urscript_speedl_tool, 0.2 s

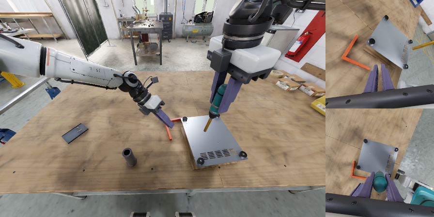R 169 222 241, 13 99 4, 26 0 -97, 33. L 32 410 304, 61 78 -14, 57 -55 -61, 11. Base. Head 0 45. Camera 548, 0 71 71, 100 0 0

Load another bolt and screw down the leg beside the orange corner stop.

speedl(in_tool([0.000, 0.000, 0.000, 0.00, 0.00, 0.00]), a=5) # right
rq_move(254) # right
speedl(in_tool([-0.046, -0.074, -0.055, 0.13, -0.06, -0.71]), a=5) # left
rq_move(233) # left
set_base([0.000, 0.000, 0.00])
set_head([0.00, 0.00])
